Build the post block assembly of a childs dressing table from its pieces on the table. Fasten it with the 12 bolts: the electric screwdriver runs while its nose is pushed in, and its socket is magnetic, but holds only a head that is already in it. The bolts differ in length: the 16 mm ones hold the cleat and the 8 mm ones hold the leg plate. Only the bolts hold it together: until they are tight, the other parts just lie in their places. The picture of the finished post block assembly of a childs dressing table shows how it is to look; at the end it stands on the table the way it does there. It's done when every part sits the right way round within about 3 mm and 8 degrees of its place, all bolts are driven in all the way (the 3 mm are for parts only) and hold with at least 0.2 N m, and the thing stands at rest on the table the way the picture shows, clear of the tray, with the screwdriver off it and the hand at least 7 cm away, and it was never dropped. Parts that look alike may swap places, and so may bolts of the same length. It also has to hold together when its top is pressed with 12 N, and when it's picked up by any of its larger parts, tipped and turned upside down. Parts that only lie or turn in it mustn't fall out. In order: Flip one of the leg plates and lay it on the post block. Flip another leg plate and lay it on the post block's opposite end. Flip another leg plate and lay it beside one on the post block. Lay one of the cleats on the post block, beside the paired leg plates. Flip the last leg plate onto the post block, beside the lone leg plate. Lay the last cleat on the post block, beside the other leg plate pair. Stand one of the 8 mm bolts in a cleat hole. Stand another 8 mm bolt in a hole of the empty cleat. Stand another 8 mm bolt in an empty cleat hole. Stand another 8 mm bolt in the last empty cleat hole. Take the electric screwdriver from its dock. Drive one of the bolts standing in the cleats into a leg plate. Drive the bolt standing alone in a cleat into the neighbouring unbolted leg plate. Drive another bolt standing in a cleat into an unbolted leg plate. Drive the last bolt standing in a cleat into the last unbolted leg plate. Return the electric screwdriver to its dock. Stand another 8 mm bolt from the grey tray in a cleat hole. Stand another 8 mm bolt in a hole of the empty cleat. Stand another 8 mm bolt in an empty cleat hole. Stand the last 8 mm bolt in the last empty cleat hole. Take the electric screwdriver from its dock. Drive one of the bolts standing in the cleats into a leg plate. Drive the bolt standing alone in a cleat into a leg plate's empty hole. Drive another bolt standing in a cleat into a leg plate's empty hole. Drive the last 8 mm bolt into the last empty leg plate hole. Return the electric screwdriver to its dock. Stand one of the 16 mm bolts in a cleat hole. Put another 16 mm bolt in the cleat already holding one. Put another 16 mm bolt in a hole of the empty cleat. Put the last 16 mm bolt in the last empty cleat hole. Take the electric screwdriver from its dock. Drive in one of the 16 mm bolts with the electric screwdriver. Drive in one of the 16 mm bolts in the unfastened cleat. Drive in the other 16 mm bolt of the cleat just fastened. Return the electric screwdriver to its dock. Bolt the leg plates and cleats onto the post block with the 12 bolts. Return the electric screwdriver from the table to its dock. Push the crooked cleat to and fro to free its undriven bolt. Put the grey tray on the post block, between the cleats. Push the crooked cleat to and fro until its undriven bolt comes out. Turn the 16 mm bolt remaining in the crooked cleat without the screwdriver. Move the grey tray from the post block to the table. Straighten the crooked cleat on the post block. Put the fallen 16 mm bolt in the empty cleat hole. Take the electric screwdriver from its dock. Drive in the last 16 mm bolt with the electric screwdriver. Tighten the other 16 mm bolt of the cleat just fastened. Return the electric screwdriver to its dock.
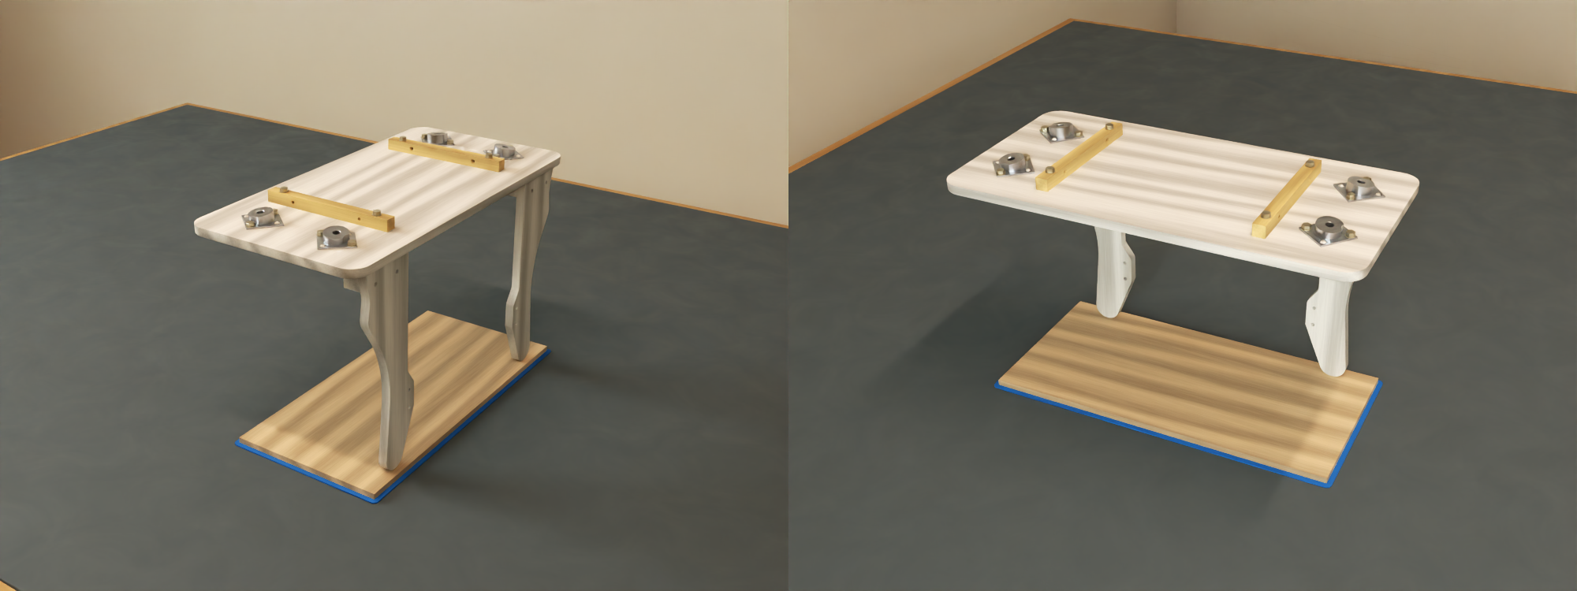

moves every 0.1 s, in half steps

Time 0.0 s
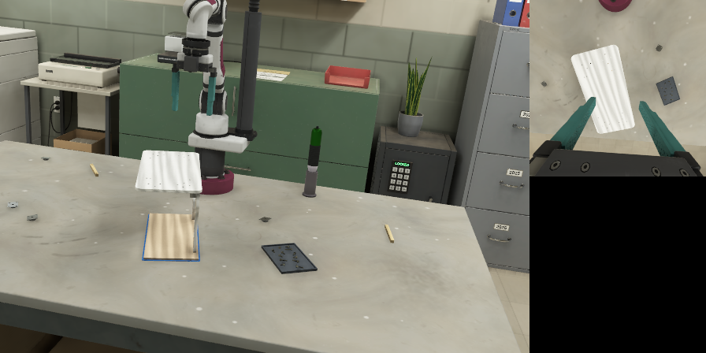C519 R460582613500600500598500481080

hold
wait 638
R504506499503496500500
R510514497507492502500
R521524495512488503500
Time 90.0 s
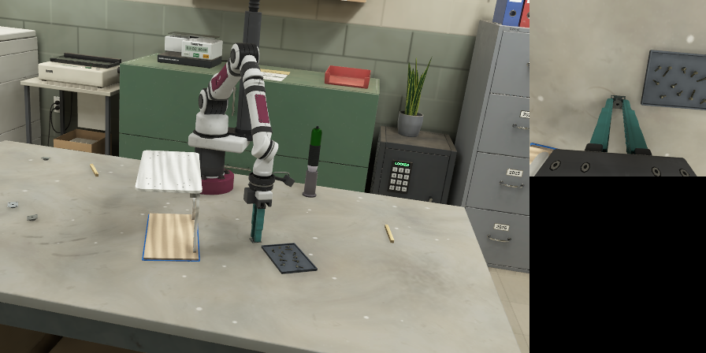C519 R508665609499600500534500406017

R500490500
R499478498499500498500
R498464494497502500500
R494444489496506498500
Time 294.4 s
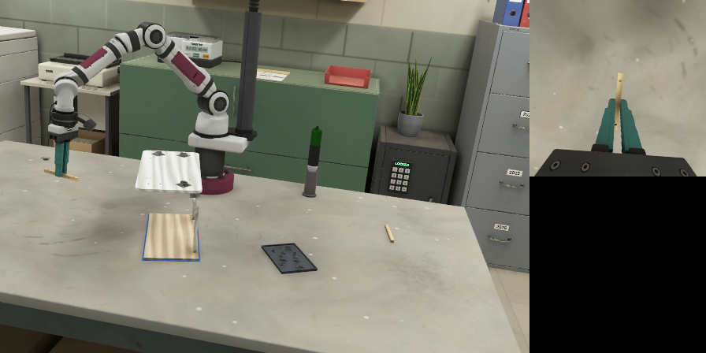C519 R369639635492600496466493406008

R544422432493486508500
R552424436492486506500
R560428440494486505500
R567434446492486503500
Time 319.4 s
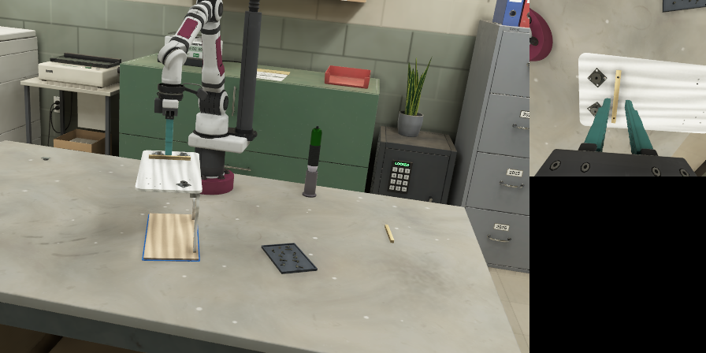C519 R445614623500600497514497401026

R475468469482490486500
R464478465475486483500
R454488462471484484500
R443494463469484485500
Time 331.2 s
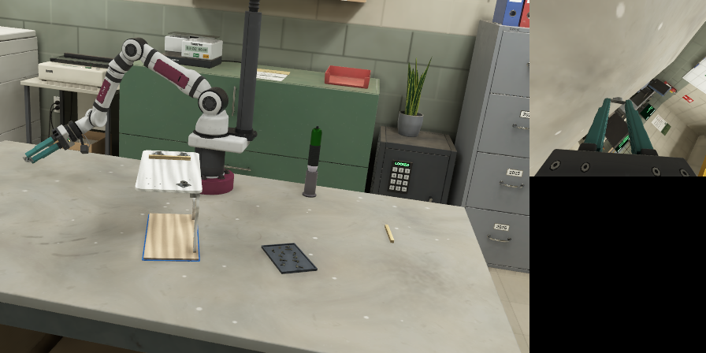C519 R319654703425551457489427433027

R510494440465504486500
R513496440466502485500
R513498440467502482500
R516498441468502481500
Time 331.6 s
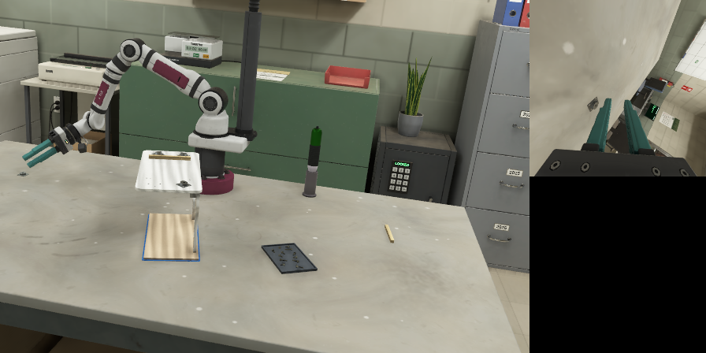C519 R322653691430548447477415453023

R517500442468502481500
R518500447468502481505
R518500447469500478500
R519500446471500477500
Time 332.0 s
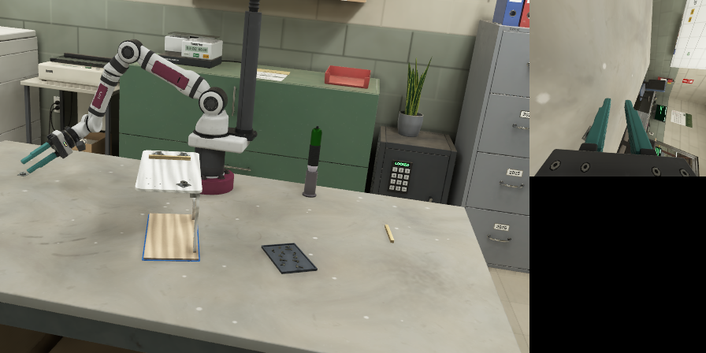C519 R326653679437546438463411472028

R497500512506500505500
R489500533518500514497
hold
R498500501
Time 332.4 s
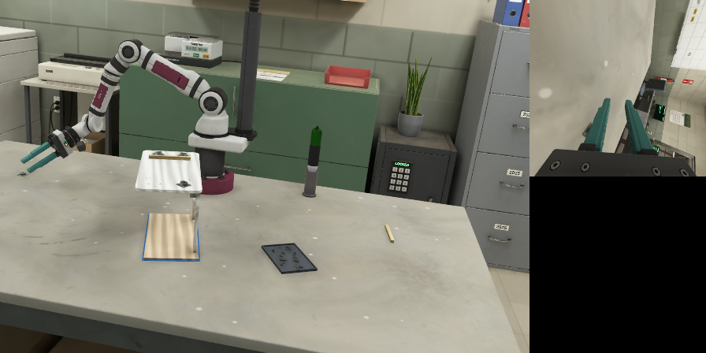C519 R325653682435546440466411468025

hold
hold
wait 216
R500500500500500500513
R499498496501496502500
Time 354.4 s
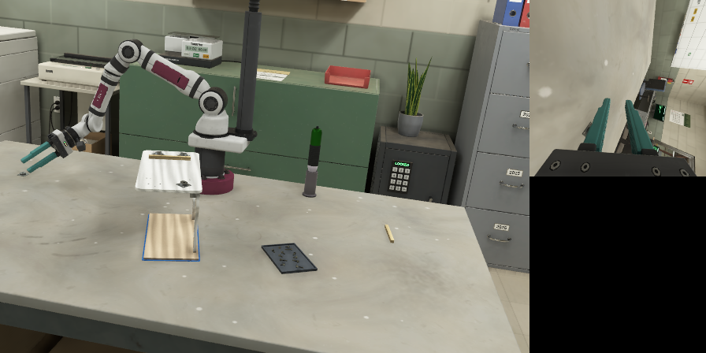C519 R325653682435546440467411468035

R498496491502492503500
R498494484505486506500
R499494478506480508500
R500492473509474508500
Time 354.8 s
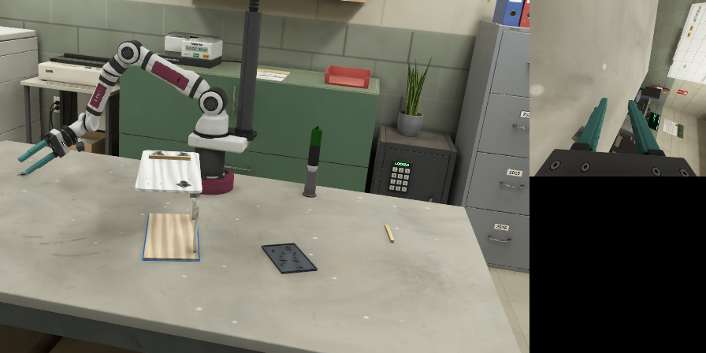C519 R325652678440546435475411461038

R500490470510470510500
R500490470514468512500
R503494473514468512494
R505496476513468510500
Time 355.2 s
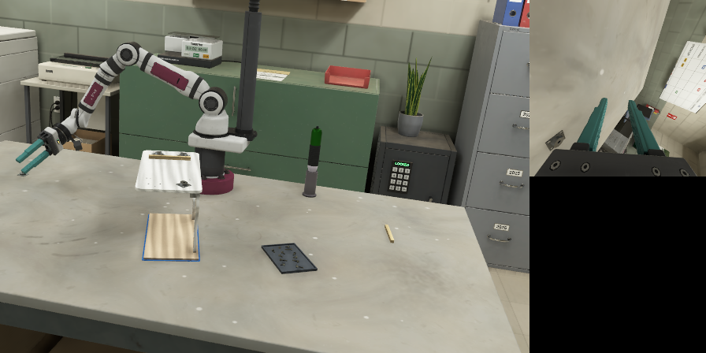C519 R325650672452548427493414449034

R506498481514468509500
R506500485517468510500
R507502490518470511500
R506504495518472511500
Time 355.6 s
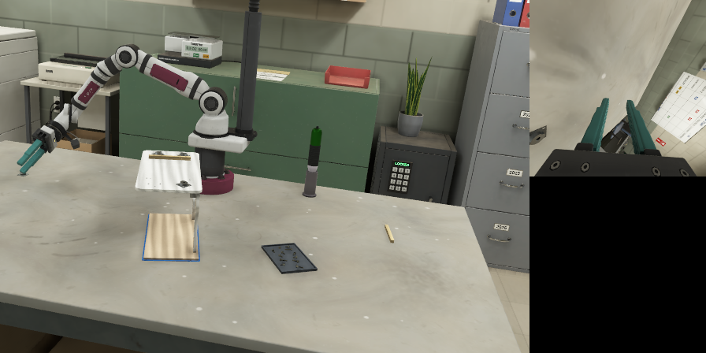C519 R326650670465554423512422439032

R506506498520472510500
R506508501520470510500
R505508504522472509500
R503510510522474509500
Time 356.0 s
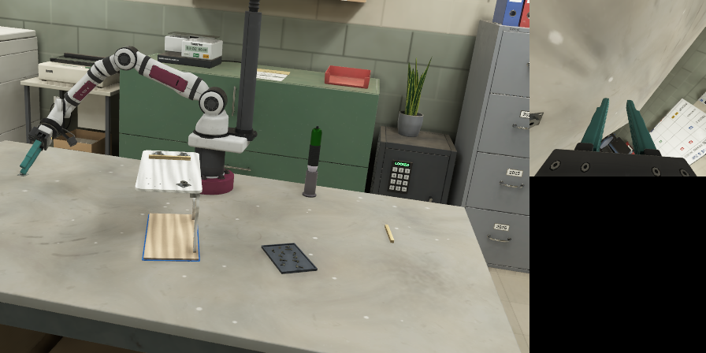C519 R328652670477563426530433433032

R501510514524474509500
R499512518524474509500
R498512521526476508500
R496510525526476508500
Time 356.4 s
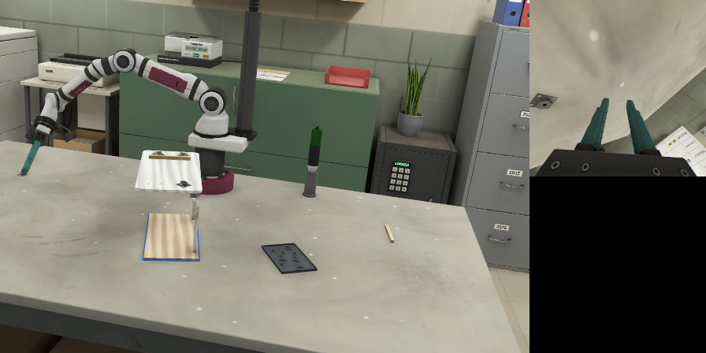C519 R327654675485574435547448429032

R493508530527478510500
R489508536528478511500
R486506538530480510500
R483504540532480509500
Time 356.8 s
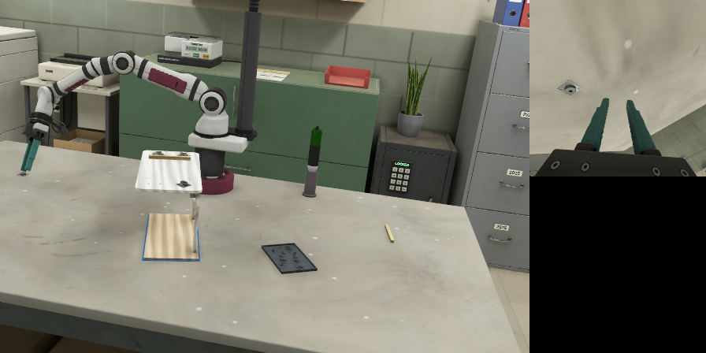C519 R325656682488585449562466429032

R482502543532482509500
R480498547530484510500
R475496551530484510500
R474498549530486510500
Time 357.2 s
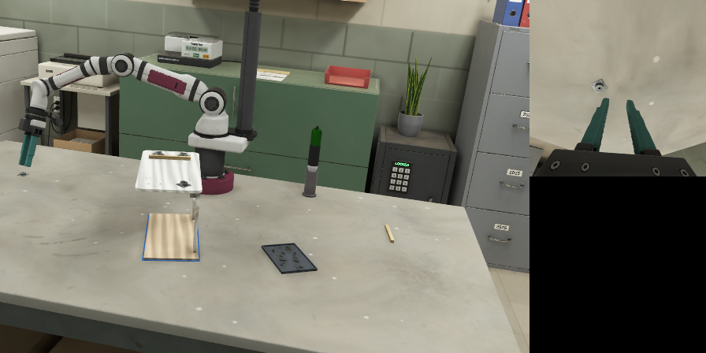C519 R320655692487594467573486433032

R476502545529488509500
R481508534522492506500
R488512524516494505500
R492514513
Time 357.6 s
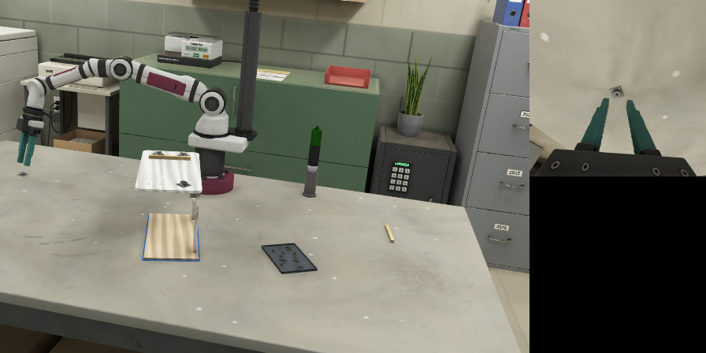C519 R316657699484597480577499436032

R496514505
R498510501
hold
hold
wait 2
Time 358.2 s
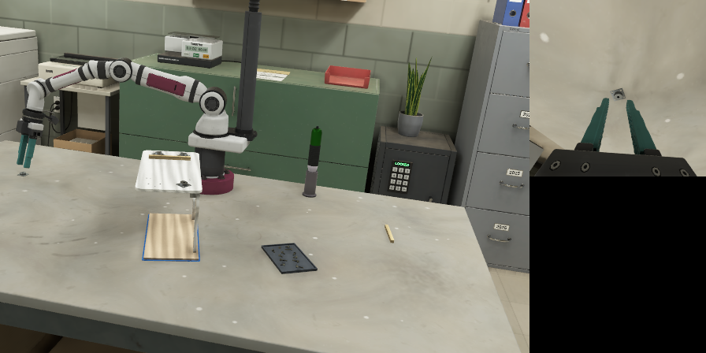C519 R316659699484597480577500436032

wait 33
R500500500500500500494
R500502500
R499508498
R498514497
R498518497
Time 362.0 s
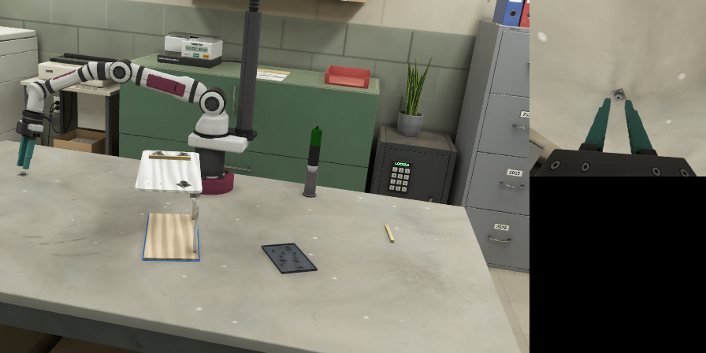C519 R316660699484597480577500436026

R498520497
R498520497
R499516496
R500510497
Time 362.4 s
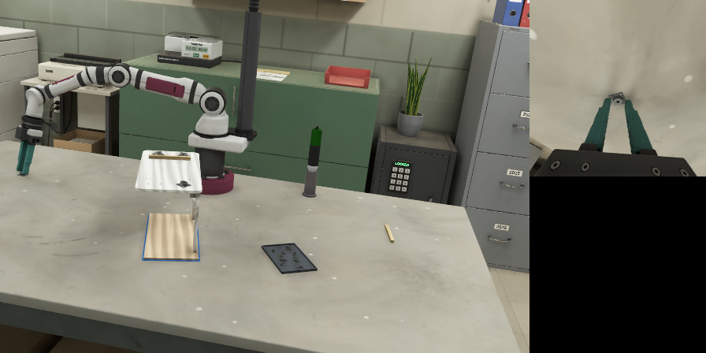C519 R315664698484597480577499436026

R499504498
hold
hold
R500500500500498500487
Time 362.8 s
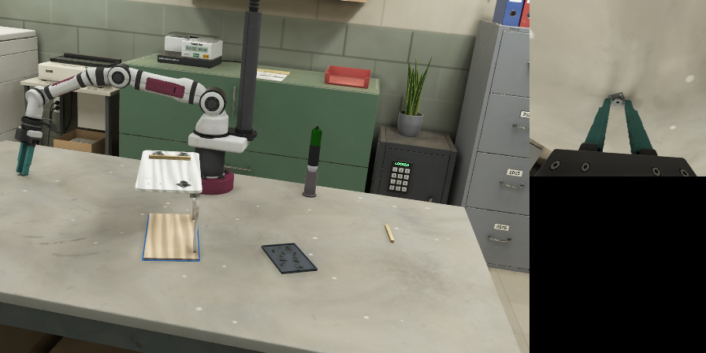C519 R315665698484597480577500436026

hold
hold
hold
R500500500500500500492
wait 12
R500496500
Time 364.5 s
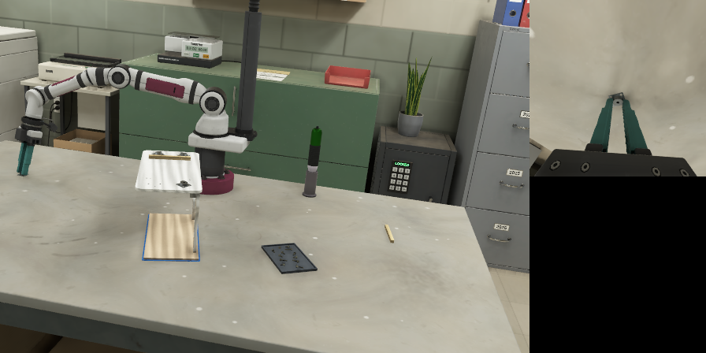C519 R315665698484597480577500437017

R500490500
R501480492
R501470482
R504466462500502497500
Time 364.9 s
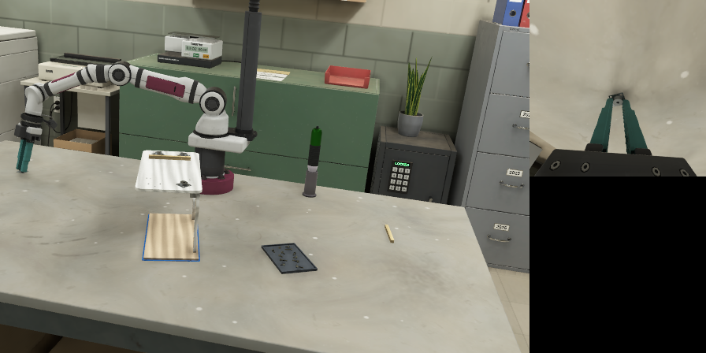C519 R315662697484597480577500437017

R508464440
R510464420502502496500
R514466408
R517470402500502497500
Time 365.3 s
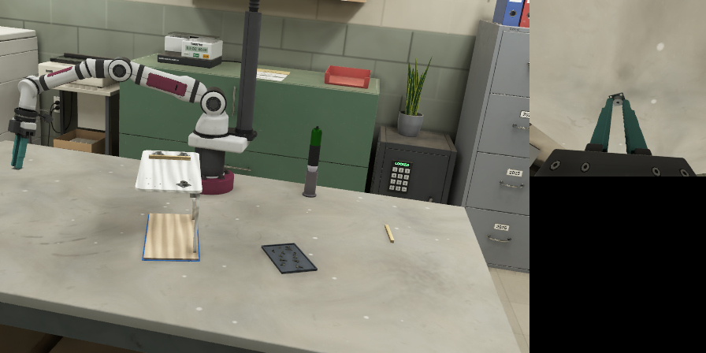C519 R318653681486597482576499435017

R522470402500502497500
R524468405
R524466408500502500500
R526462408
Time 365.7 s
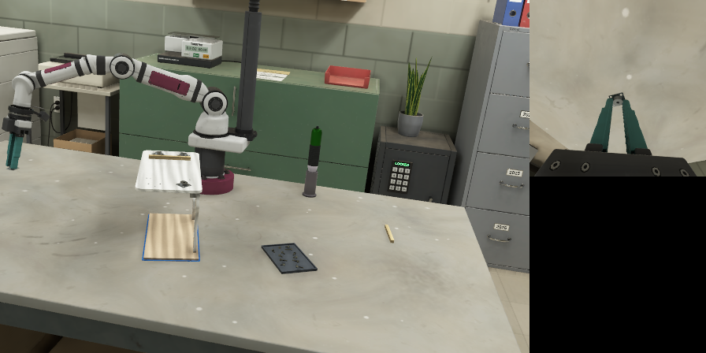C519 R322647661486598483575499434017

R531460407498502501500
R535458407498504501500
R538460407
R538460407498502501500
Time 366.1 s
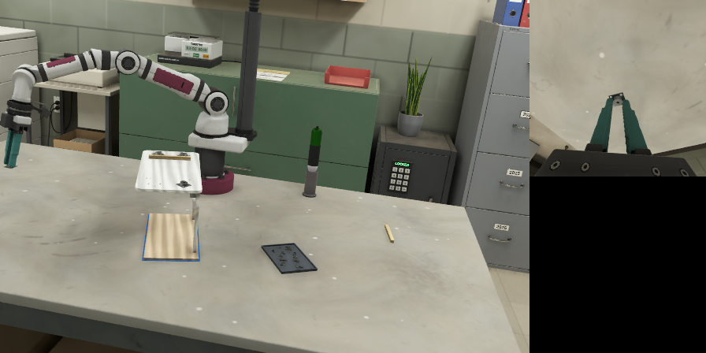C519 R329639644485597484574500432017

R536456408497502502500
R539456411495502504500
R544458412495504504500
R548458414495504504500
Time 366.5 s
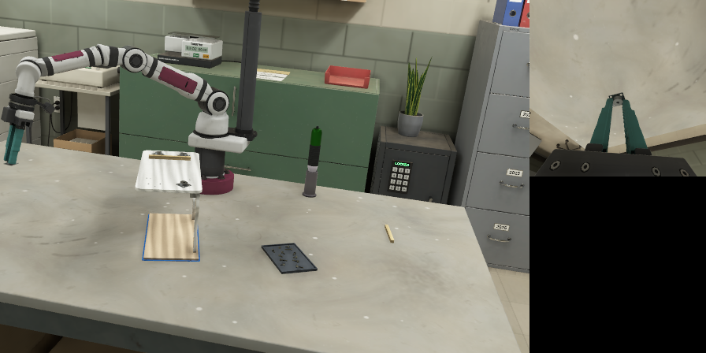C519 R338629623481597482572501430017

R548456417495502504500
R551454417495502504500
R555456419495504504500
R557458423492504503500
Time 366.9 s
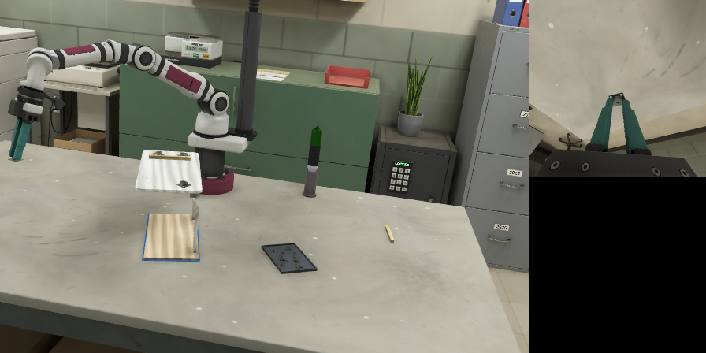C519 R350620606478595480570501428017

R559462422492502503500
R563464424493502500500
R566464428493504500500
R572464432493504500500
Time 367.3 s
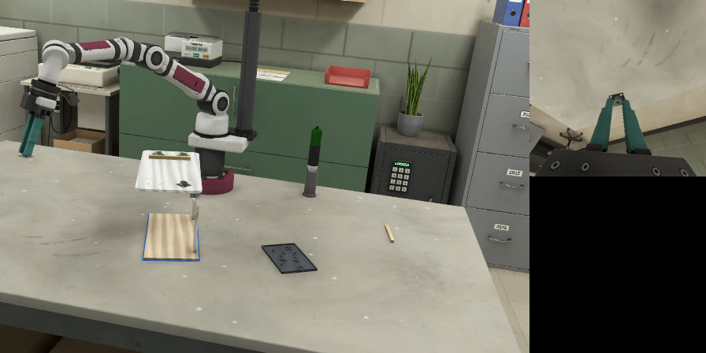C519 R363612590476594476568499427017

R578466434493504500500
R585468440493504500500
R588474444493504498500
R593478451
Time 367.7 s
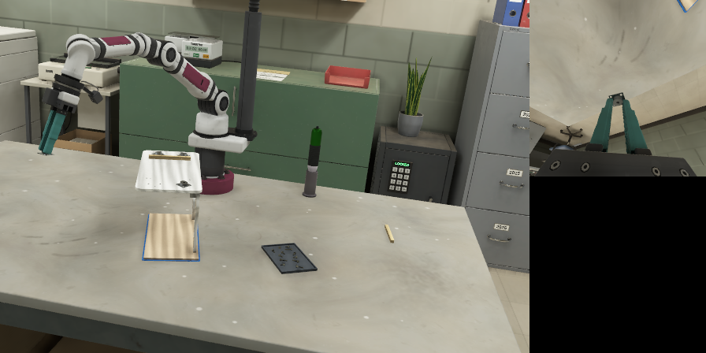C519 R380605577474593472565496424017

R595484457499504496500
R599490466499504496500
R603496474501504494500
R606502481502504493500
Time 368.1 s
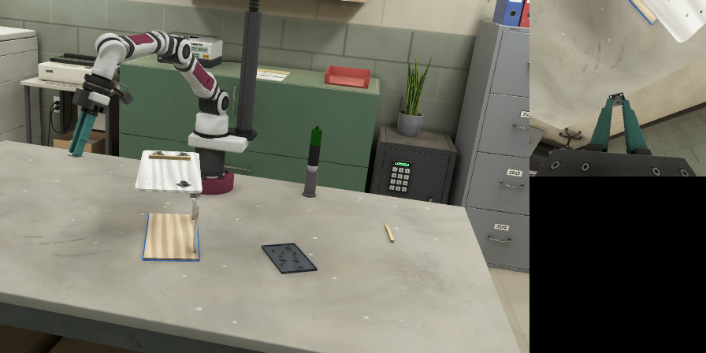C519 R401603570476593472563494423017

R606506486505504494500
R605512494507504492500
R606514501508504494500
R603518508509504496500
